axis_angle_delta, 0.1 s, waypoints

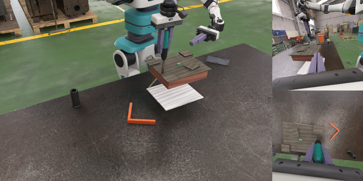R 469 -318 312, -8 2 -100, -28 -96 0, 27. L 399 12 214, 0 -99 -13, -100 0 0, 2. Base. Camera 1111 -1067 802, -60 54 -59, 67 74 0

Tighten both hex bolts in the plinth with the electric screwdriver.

right position: 0.2 -0.1 -0.1; rotation: -0.55 -0.74 0.40 0.3; gripper: 0.0
left position: 0.0 0.0 0.0; rotation: 0.78 0.62 -0.10 0.5; gripper: 0.0
base: 0.0 0.0 0.0
